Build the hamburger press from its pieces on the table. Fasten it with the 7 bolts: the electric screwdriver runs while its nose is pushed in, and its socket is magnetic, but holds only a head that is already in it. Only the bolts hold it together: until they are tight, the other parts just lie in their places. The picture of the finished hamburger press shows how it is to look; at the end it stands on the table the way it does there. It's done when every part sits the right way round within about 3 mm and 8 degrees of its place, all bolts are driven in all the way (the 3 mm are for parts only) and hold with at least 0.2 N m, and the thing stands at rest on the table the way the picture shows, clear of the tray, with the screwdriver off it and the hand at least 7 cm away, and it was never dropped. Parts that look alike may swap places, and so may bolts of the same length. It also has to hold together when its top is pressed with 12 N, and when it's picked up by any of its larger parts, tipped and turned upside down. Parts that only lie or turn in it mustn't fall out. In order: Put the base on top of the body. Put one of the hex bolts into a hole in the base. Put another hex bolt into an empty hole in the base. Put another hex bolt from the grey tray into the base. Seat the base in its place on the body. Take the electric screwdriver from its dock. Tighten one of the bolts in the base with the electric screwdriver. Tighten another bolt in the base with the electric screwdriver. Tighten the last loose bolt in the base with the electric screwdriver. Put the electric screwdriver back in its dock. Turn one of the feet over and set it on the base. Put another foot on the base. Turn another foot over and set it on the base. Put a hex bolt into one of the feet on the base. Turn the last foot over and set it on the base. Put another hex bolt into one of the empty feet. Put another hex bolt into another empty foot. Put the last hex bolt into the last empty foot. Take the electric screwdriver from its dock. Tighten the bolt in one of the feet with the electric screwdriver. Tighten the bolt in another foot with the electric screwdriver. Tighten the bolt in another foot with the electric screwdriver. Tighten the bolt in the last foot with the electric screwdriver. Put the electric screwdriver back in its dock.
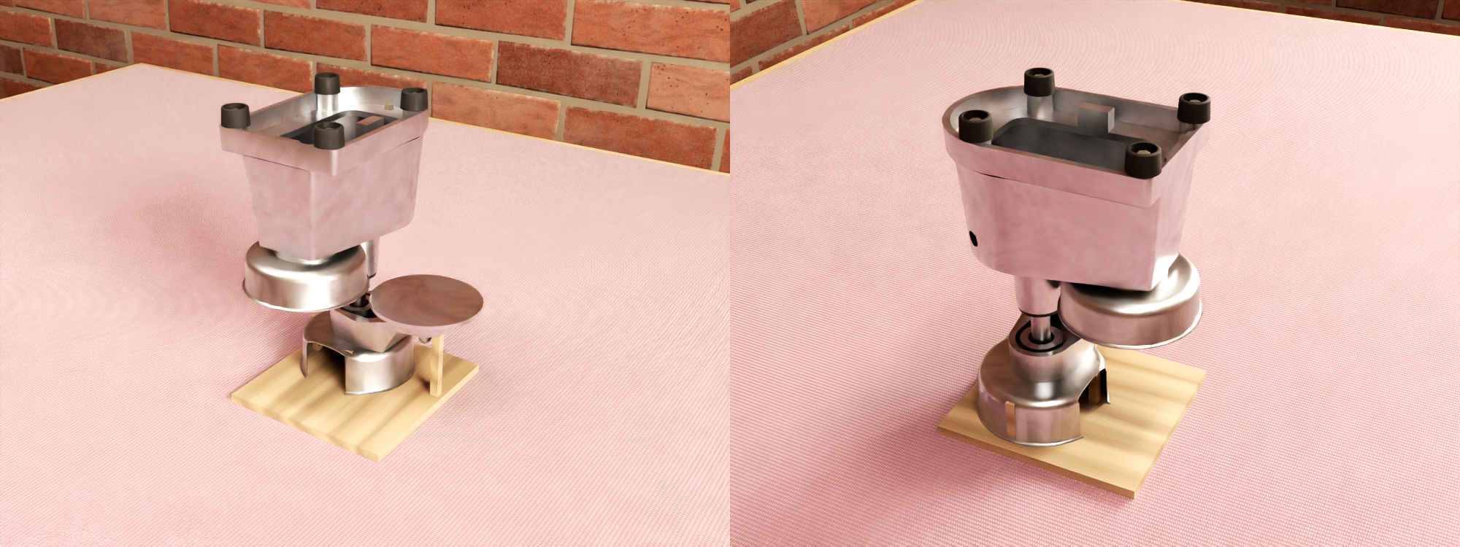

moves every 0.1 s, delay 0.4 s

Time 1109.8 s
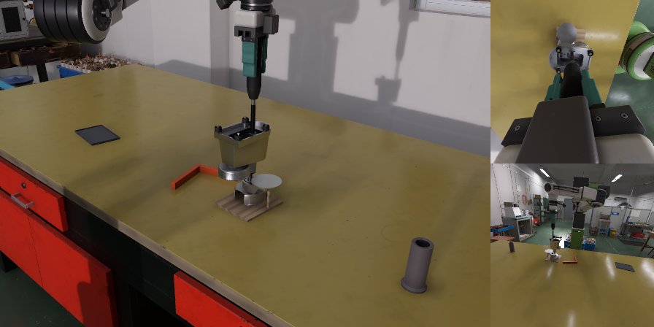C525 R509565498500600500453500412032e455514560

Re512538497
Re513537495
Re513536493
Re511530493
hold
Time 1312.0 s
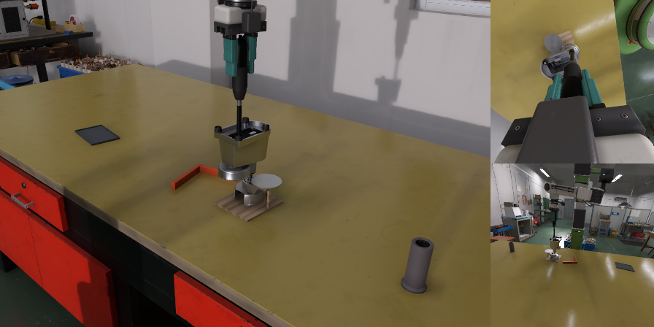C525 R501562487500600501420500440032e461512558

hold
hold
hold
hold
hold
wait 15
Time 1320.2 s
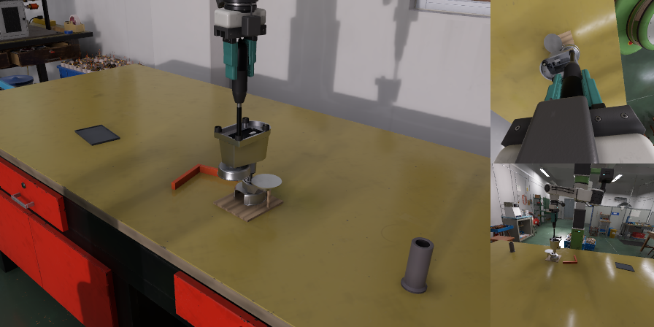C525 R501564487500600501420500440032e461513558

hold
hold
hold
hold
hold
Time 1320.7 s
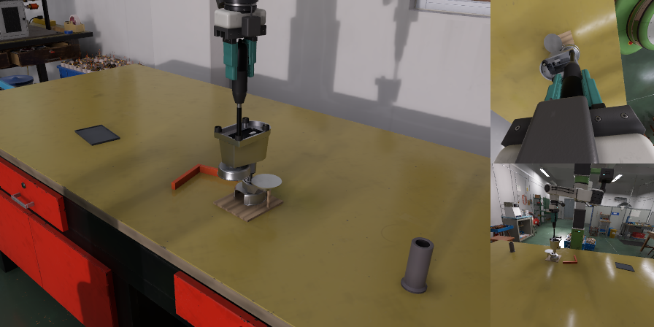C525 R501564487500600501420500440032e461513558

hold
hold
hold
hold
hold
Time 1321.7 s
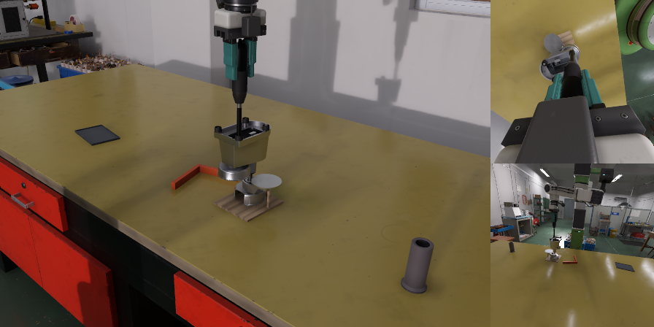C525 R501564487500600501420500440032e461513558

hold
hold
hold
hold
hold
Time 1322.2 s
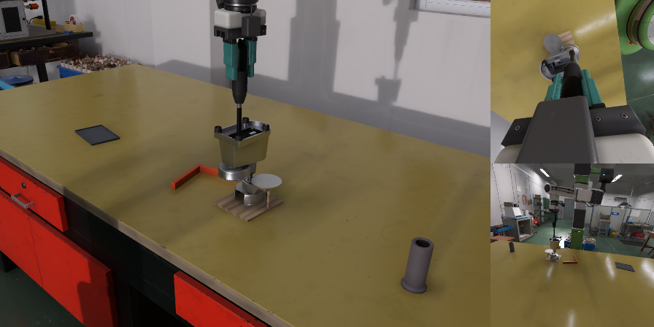C525 R501564487500600501420500440032e461513558

hold
hold
hold
hold
hold
hold
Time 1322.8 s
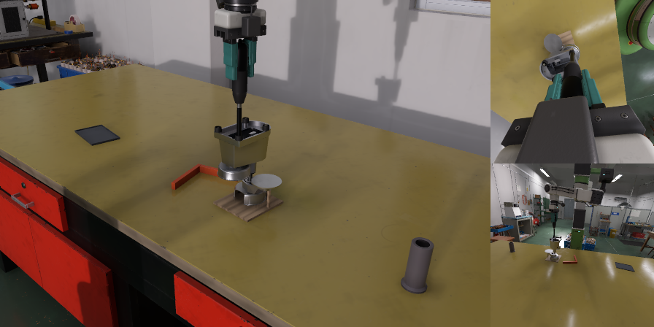C525 R501564487500600501420500440032e461513558

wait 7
R500500500
R500496500
R500493500
R500490499
R501486498
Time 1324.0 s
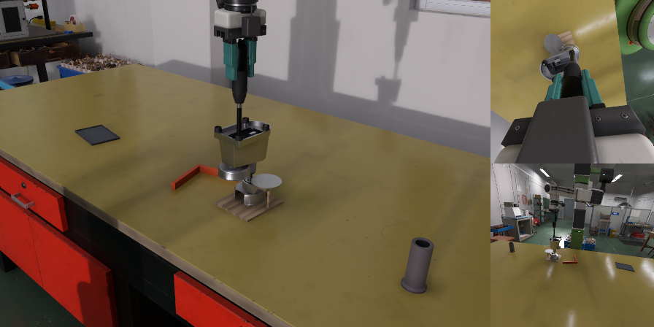C525 R501564487500600501420500440032e461513558

R503487495
R504490495
hold
hold
hold
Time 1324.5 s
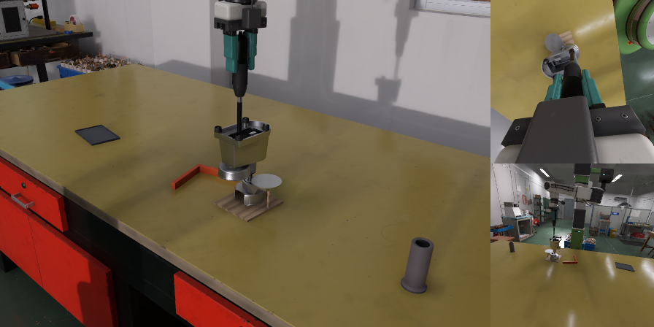C525 R502559486500600501420500440032e462510558

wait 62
R503497503500498500500
R510496510500494500500
R517497518499490501500e493496504
R522498524500486500500
R525498527500485500500
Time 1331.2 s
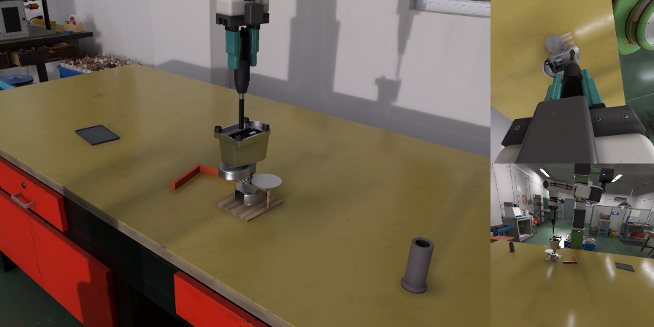C525 R502558486500600500420500440032e463510558

R524499526500486500500
R520501521500490500500
R514500514500495499500
R508499508
hold
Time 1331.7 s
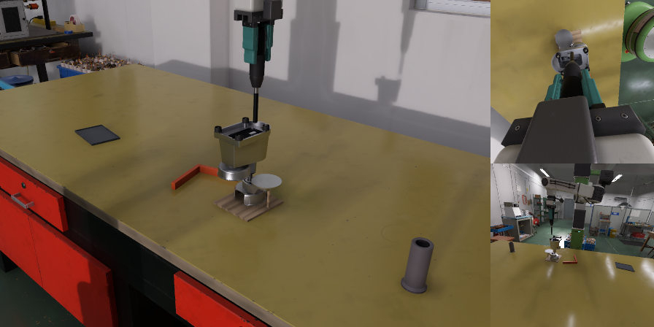C525 R513557497499600500435499424032e460509559

R501499501
hold
hold
hold
hold
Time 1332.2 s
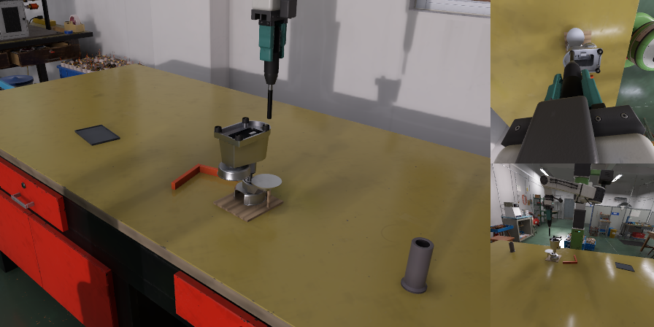C525 R518558502500600499440499420032e459510559

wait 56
R497502501
R495506503
R495506504
R496505503
R498503501
R499501501
hold
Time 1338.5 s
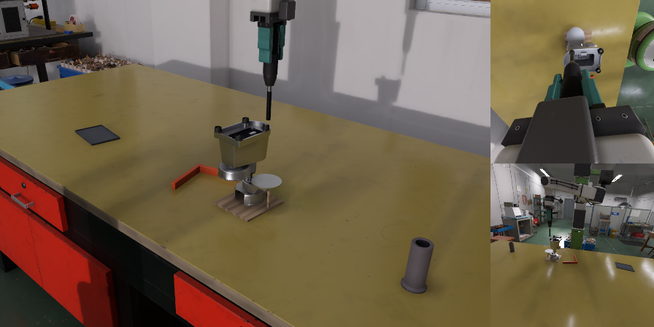C525 R517560503500600499440499420032e457511560

R500499500
hold
hold
hold
hold
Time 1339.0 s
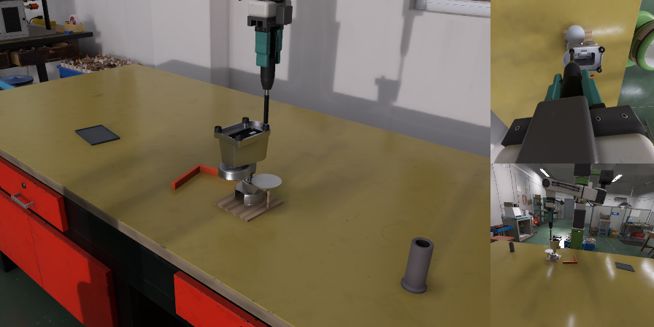C525 R516561504500600499440499420032e457512560

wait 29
R500501500
R500503499
hold
hold
R499499500
hold
hold
hold
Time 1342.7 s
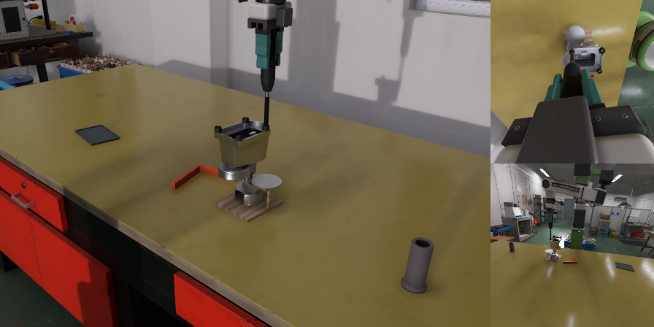C525 R517562504500600499440500420032e457513560

hold
hold
hold
hold
hold
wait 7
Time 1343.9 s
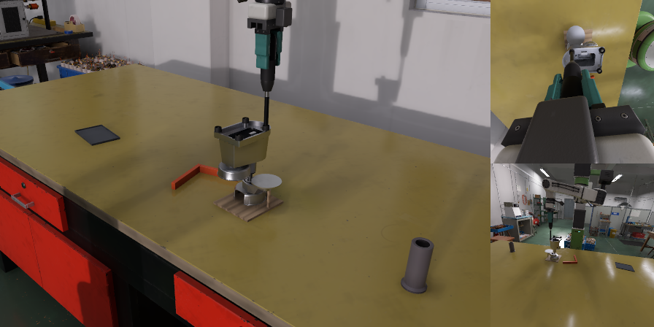C525 R516562504500600499440500420032e456513560

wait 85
R500500500
hold
R500501500
R499502500
R499503500
R499503500
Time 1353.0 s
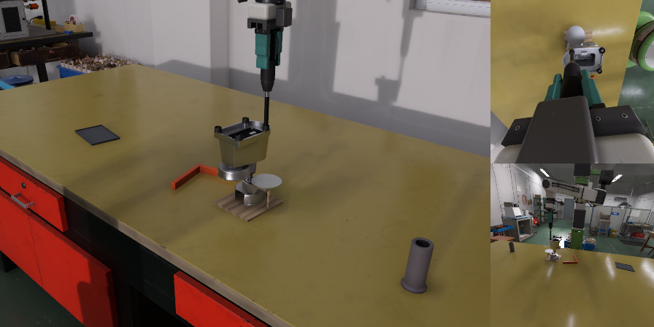C525 R516562504500600499440499420032e456513560

R500503500
R500503500
hold
hold
hold
R500503500
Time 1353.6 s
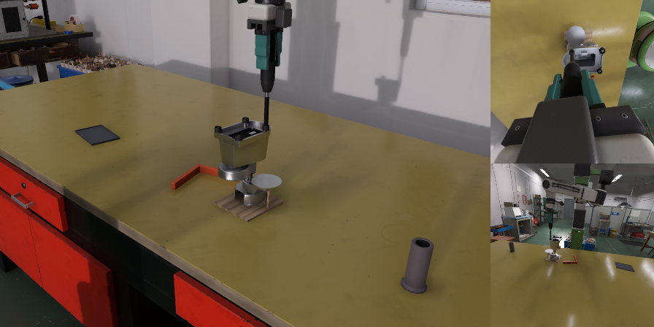C525 R516563504500600499440500420032e456513560

hold
R500503500
hold
R499503500
hold
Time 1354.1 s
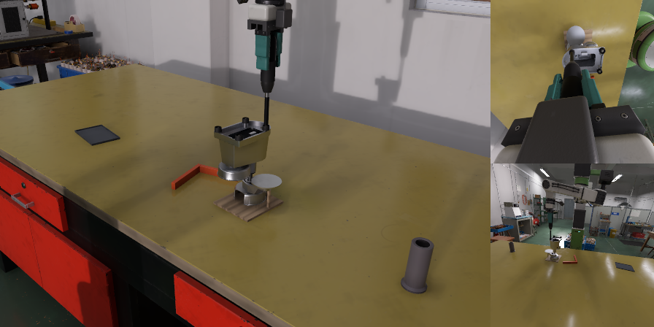C525 R516563504500600499440499420032e456513560

R499503500
R500504500
hold
hold
R499503501
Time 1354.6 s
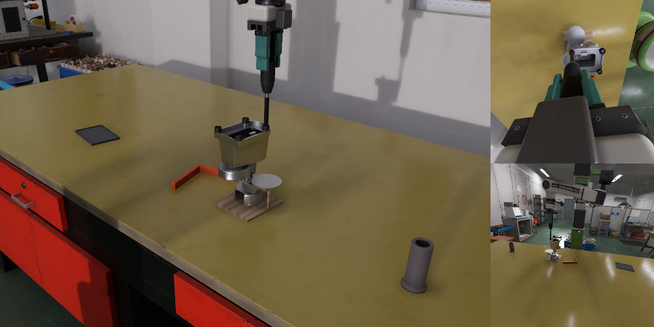C525 R516563504500600499440500420032e456513560

hold
R500503500
R500503500501500501500
hold
R499503500
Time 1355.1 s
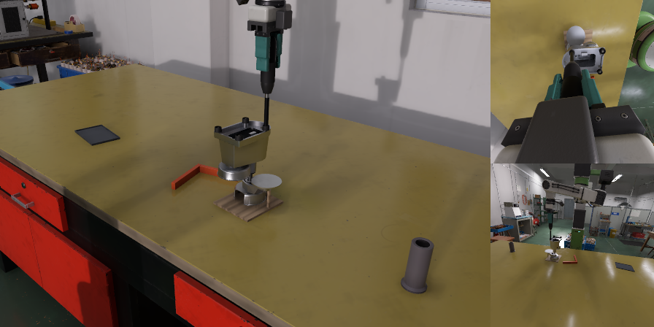C525 R516563504500600499440499420032e456514560

hold
hold
R500503500
R500504500
hold
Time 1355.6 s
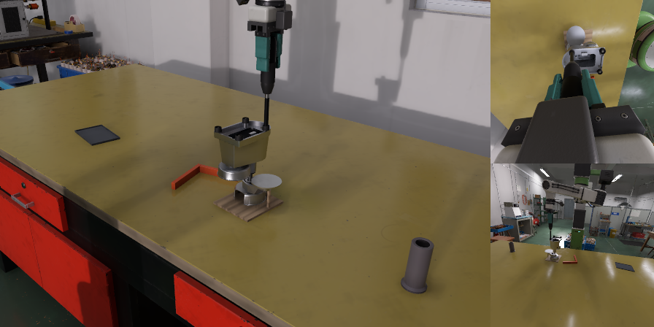C525 R516564504500600499440500420032e456514560

hold
R500504501
hold
hold
hold
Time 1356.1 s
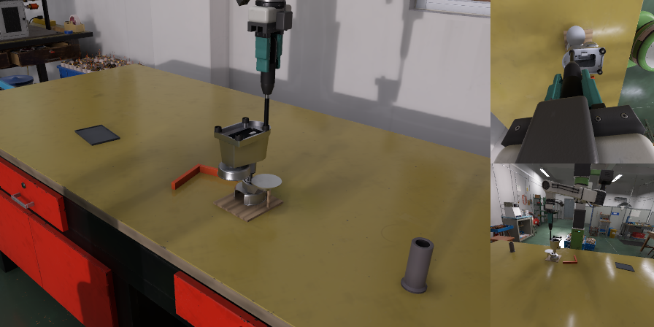C525 R517564504500600500440500420032e457514560

hold
R499504500
hold
hold
hold
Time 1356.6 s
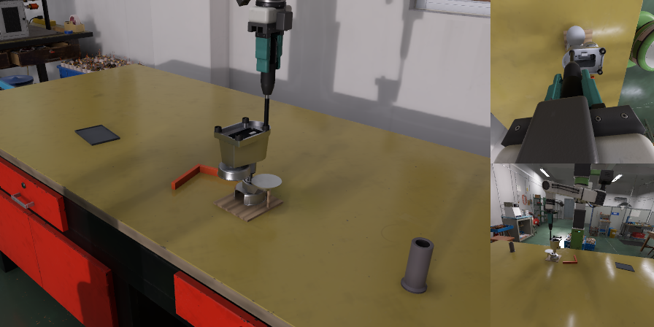C525 R517564504500600499440499420032e457514560

hold
hold
hold
hold
hold
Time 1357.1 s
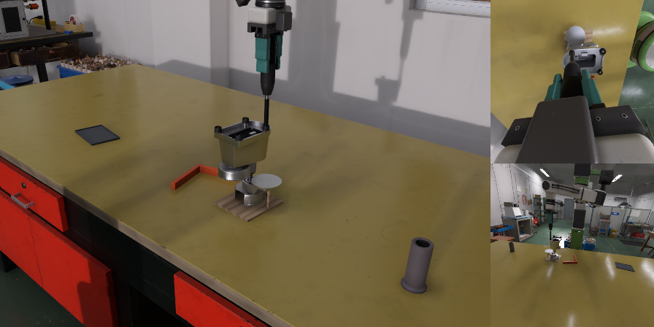C525 R516564504500600499440500420032e456514560

hold
hold
hold
hold
hold
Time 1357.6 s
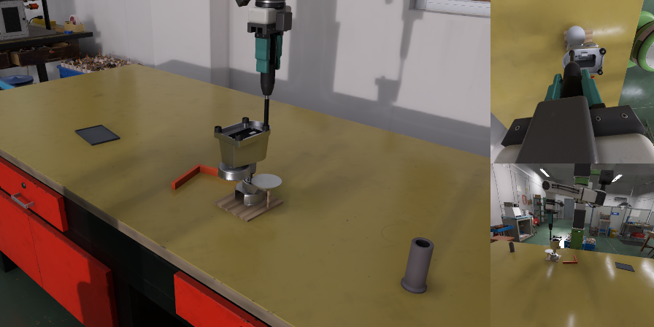C525 R516564504500600499440500420032e456514560

hold
hold
hold
hold
hold
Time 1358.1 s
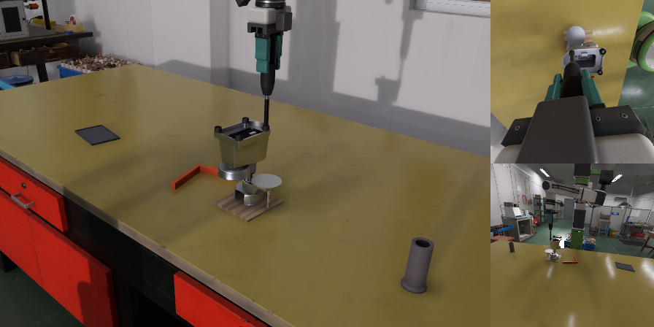C525 R516564504500600499440500420032e456514560

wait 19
R499499501
R499494501
R499491500
R499488500
R502486498
R506487495
R505491495
hold
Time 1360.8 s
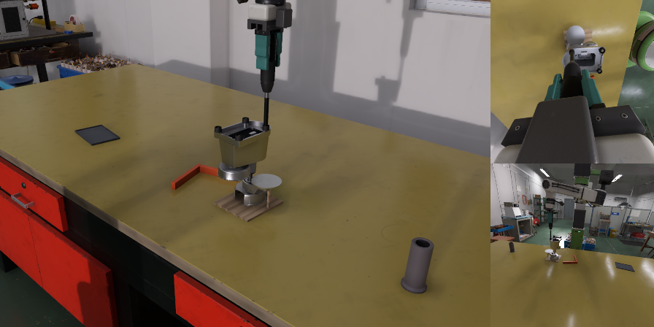C525 R516561504500600500440500420032e457513560

R500498500
hold
hold
hold
hold
hold
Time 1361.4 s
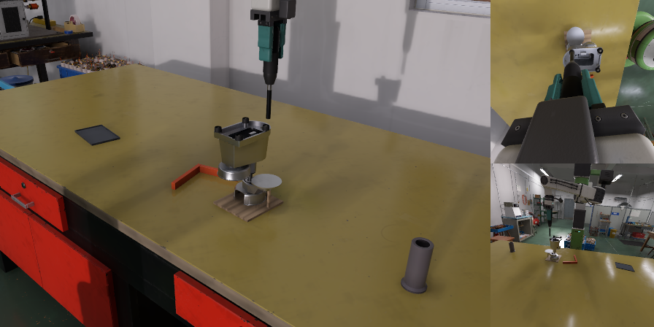C525 R518558503500600500440500420032e459511559

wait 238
R501493500e501493500
R502487500
R501488500
R500494500
hold
hold
hold
hold
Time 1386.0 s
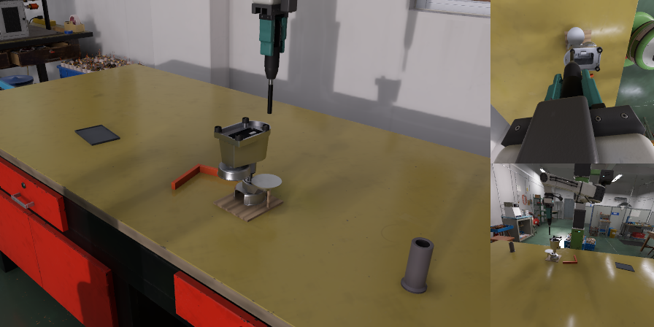C525 R518554503500600500440500420032e460508559

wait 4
B500499500
B501491500
B503480500
R502499498 B503474500
B502478500
B501490501
hold
hold
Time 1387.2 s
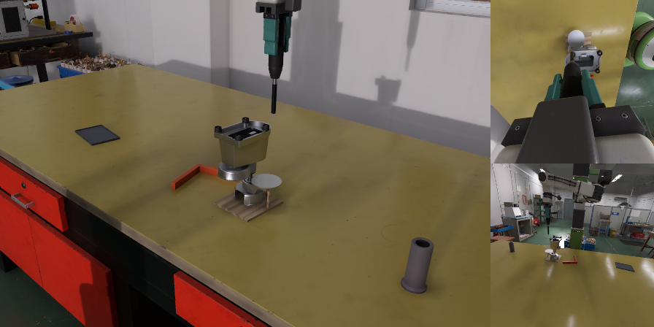C525 R523554499500600500440500420032e466508555

hold
hold
hold
hold
hold
